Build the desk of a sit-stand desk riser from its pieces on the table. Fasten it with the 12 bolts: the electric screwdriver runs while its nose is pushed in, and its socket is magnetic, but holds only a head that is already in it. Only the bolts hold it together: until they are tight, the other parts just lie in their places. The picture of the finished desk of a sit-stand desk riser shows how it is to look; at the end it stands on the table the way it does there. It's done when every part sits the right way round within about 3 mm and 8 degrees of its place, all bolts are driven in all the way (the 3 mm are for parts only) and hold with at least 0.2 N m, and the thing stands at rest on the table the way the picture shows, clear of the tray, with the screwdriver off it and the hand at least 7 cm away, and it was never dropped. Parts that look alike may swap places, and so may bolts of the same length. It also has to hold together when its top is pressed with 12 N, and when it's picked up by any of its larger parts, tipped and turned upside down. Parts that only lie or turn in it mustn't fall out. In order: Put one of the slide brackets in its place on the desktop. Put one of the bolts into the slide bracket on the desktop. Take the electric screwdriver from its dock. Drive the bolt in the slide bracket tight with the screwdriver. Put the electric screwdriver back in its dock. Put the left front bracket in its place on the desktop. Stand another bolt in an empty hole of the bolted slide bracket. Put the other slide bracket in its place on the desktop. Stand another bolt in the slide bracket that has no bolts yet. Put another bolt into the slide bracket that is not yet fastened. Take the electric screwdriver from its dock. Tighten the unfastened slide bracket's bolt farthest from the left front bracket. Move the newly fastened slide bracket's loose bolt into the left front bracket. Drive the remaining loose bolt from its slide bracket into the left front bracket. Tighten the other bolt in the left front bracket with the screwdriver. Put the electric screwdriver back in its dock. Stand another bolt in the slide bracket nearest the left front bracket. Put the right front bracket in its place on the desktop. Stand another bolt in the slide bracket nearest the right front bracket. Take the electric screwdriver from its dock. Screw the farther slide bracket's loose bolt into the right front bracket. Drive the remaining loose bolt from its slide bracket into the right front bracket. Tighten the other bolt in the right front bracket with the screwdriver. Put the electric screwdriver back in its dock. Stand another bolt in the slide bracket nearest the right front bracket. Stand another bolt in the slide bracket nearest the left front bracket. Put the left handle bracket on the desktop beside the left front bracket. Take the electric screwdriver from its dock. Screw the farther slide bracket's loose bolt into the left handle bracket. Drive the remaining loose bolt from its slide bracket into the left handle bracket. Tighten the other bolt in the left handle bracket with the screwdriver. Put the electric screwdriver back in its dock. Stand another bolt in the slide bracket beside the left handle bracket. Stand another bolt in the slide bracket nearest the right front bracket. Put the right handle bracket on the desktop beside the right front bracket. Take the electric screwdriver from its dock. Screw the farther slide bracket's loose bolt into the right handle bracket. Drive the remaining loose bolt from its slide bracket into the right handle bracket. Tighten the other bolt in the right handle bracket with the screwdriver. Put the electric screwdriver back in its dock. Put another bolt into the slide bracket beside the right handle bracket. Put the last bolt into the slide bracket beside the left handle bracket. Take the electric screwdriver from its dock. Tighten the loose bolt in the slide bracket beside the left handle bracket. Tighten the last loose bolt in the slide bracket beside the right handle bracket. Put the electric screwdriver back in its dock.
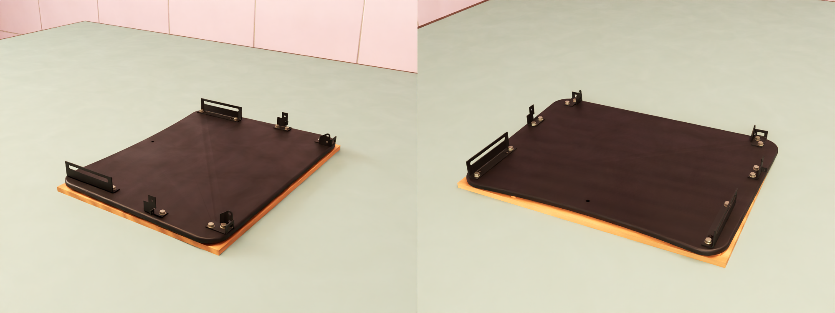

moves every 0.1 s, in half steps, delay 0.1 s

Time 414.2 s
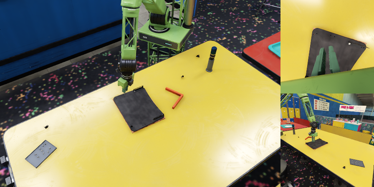C548 R464788511484599503551506586012e490621556

R463484469501464506500
R463484469501464506500
R461482470502462508500
R463484469502462508500
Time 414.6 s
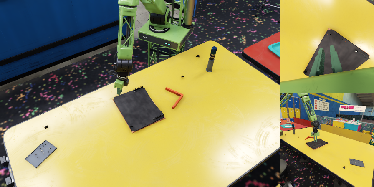C548 R456785504479598499525506597018e488621557

R463484469503464507500
R462486467504464509503
R462486467504464509503
R462486467504464509496
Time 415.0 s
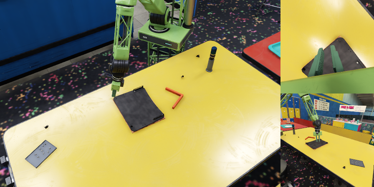C548 R448781498474597495497504600021e485622557

R460486468504466509497
R460488468505466511500
R460490468505464511500
R462492467507464510500
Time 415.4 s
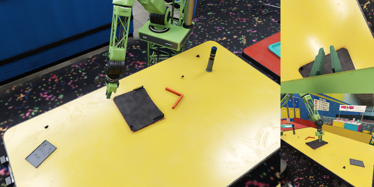C548 R439778491470595492471499596017e483623557

R462490467507466510500
R463492469508466512500
R463492469508464512505
R463494469510466511500
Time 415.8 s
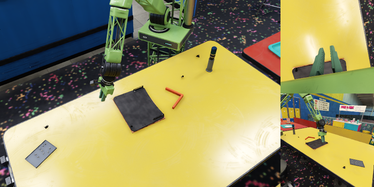C548 R431777484465593489447490584022e480625555

R463494469510466511500
R463496469511466513500
R463498469511466513500
R463498469511466513500
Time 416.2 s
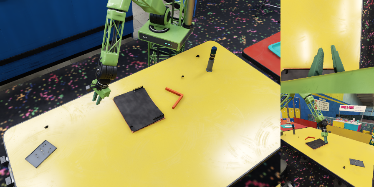C548 R423776478461591487428479566023e477628553

R463496469511468513500
R464496466511468515500
R464500466511468515500
R463500469513468514500
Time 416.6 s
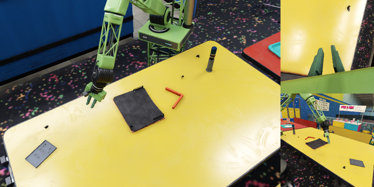C548 R415775471456588484417466545023e475632551

R461500470513468514504
R461500470513468514500
R461502470513468514500
R461502470514468515500
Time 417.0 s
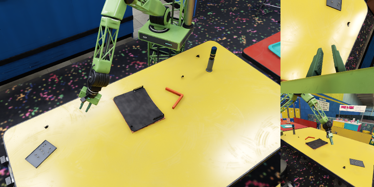C548 R406775464451586482413455520027e472637548

R462502467514468515500
R462506467514470515500
R461506470516470515500
R463506469516470515503
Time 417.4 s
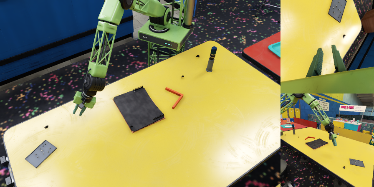C548 R398776457447582480417445494027e468643545

R465506468517470516503
R465508468517470516497
R463508469517472516500
R463508469517472516500
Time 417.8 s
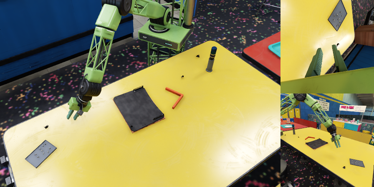C548 R390778451443579478428439468025e465649541

R465508468517472516500
R463510469517472516500
R461512470518472518500
R462514467518472518500
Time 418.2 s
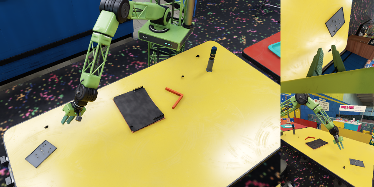C548 R382780444438575475445437446026e461657538

R463512469519474517500
R463514469519474517500
R463514469520474519500
R463514469518474520500
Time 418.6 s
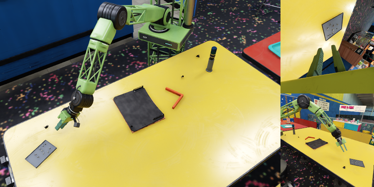C548 R373783437434571474465441427026e458666534

R465516468518474520500
R462516467520474519500
R461516465520476519500
R462518467520476519500
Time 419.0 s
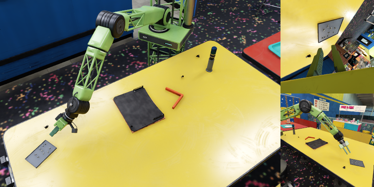C548 R365786430430565471489450414026e454676531

R463520469521476521500
R461520470521478521500
R461520470521478521500
R460520468520478524500
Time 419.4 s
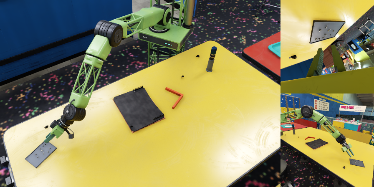C548 R357790423426560469511465407026e451688528

R460522468520478524500
R462524467522480523500
R461520465520480524500
R467524467519482522500
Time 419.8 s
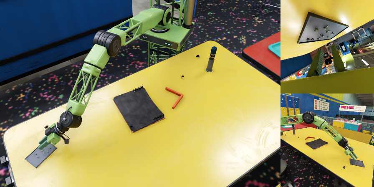C548 R349795416422553467530484406026e447702525

R471524476516486519500
R480520481511488515500
R485516487507492510500
R492510493503496507500
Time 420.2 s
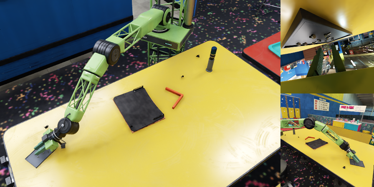C548 R343800411419547464540499408026e445715523

hold
hold
hold
hold
hold
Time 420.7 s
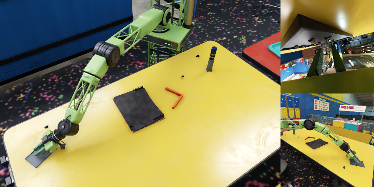C548 R342800411419545464541501409026e444718523

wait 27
R500500500500500500485
R499502498
R497506499
R496510500
R496510500
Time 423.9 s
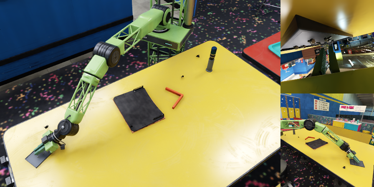C548 R342801410419545464541501409010e444719523

R497510499
R496508497
R496506497
R497504499
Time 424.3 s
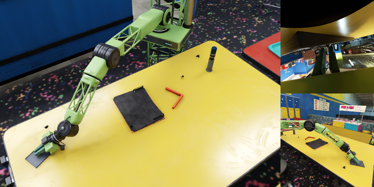C548 R341803410419545464541501409011e444722523

R497504499
R497504499
R497504499
R498502501
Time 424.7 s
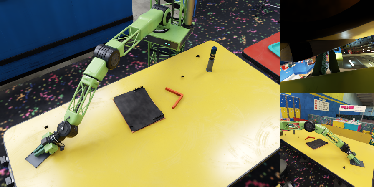C548 R341804410419545464541501409011e443723523

R500504500
R500500500
hold
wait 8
R500500500500500500489
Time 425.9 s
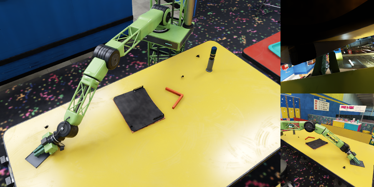C548 R340804410419545464541501409011e443724523

hold
hold
hold
hold
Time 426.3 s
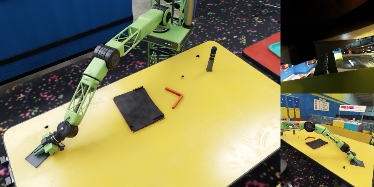C548 R340804410419545464541501409005e443724523

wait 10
R500490500
R499476498
R498458501
R498448501
R498444501
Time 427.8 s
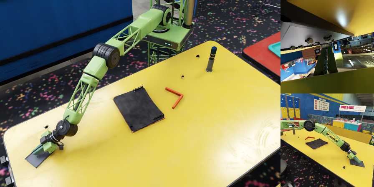C548 R340799410419545464541501409005e443720523

R500448500
R501456502
R501470502
R500486500
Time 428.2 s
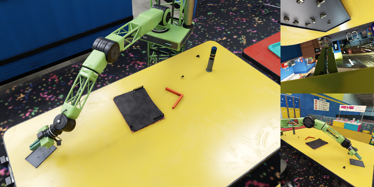C548 R340788410419545463541501409005e444711524

hold
hold
hold
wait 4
B495502500
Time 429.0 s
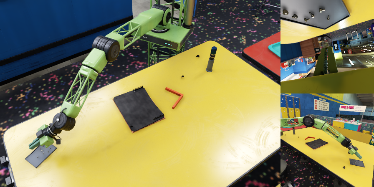C548 R340786410419545464541501409005e444710525

B484508500
B471517500
B460523500
B455524500
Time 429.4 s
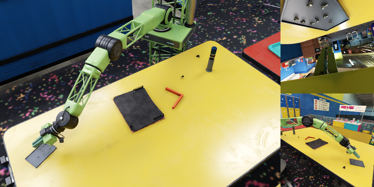C548 R346787414419545464541501409005e450710528

B457523500
B466519500
B479512501
hold
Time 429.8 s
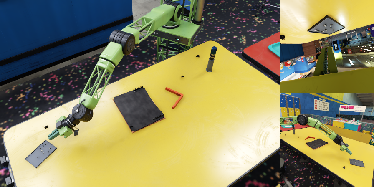C548 R364786425419545463541501409005e468710539

hold
hold
hold
hold
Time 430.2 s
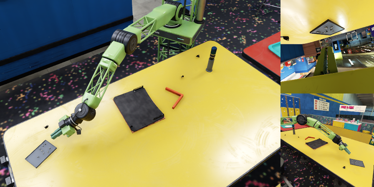C548 R365787426419545463541501409005e469710540

hold
hold
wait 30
R504498503499502498500
R508492507495504494500
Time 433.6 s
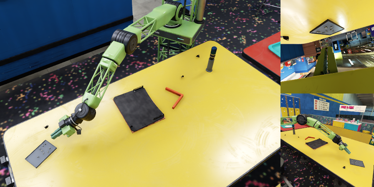C548 R366786426419545463541501409005e470710540

R516486515490508489500
R523482525486512485500
R531482527482516480500
R534482528478518477500
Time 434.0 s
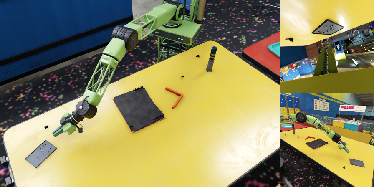C548 R369784429420549465536491407005e471702541

R535486527478520477500
R536486529478522477500
R536486529478522477500
R537486531478522477500
